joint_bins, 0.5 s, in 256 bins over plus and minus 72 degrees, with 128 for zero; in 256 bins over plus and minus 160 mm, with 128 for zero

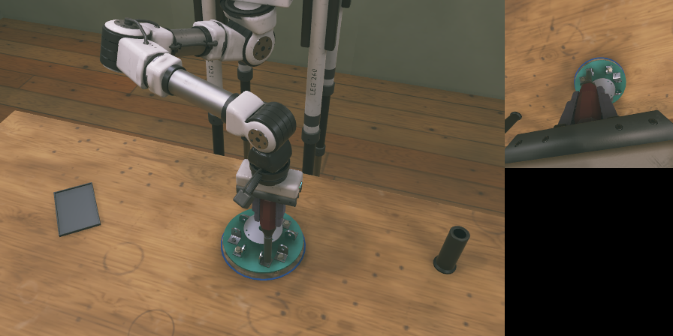R joints 31 110 -89 105 -70 86 73, 683 188 174, -1 0 -100, -1 -100 0, 31. Torso joints 566. Base. Camera 1236 345 869, -68 -23 -70, -31 95 -1

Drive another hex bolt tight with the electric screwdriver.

128 128 128 128 128 128 128 1 128 128 128 128
